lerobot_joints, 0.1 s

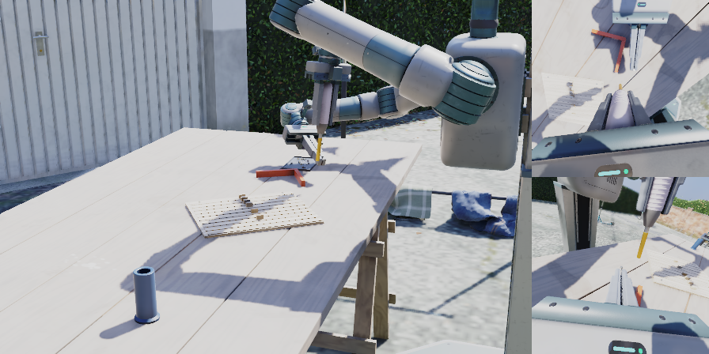R joints 57 44 -65 77 135 -99 75, 510 -204 67, -60 72 -35, 73 67 12, 2. L joints 113 -6 -100 95 -72 83 58, 487 -140 204, 9 11 -99, -61 -78 -14, 35. Torso joints 610. Base. Camera -41 1696 618, 34 -89 -29, -94 -35 -2
{"right_j1.pos": 57.0, "right_j2.pos": 44.4, "right_j3.pos": -64.7, "right_j4.pos": 77.0, "right_j5.pos": 135.4, "right_j6.pos": -99.4, "right_j7.pos": 74.6, "right_grip.pos": 1, "left_j1.pos": 113.4, "left_j2.pos": -5.5, "left_j3.pos": -100.3, "left_j4.pos": 94.8, "left_j5.pos": -71.8, "left_j6.pos": 83.1, "left_j7.pos": 58.1, "left_grip.pos": 28, "t1.pos": 610.4, "forward.pos": 0.0, "left.pos": 0.0, "turn_left.pos": 0.0}

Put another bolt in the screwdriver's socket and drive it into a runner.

{"right_j1.pos": 55.6, "right_j2.pos": 44.4, "right_j3.pos": -65.7, "right_j4.pos": 81.2, "right_j5.pos": 137.8, "right_j6.pos": -96.1, "right_j7.pos": 82.5, "right_grip.pos": 0, "left_j1.pos": 112.4, "left_j2.pos": -4.0, "left_j3.pos": -96.2, "left_j4.pos": 93.7, "left_j5.pos": -68.4, "left_j6.pos": 81.8, "left_j7.pos": 56.7, "left_grip.pos": 0, "t1.pos": 610.6, "forward.pos": 0.0, "left.pos": 0.0, "turn_left.pos": 0.0}
